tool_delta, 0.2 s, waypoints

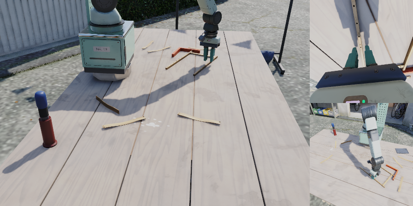R 289 601 1581, 0 100 -1, -87 1 48, 24. Camera 634, 0 48 88, 100 0 0

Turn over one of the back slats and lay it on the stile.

R454515465501506454546
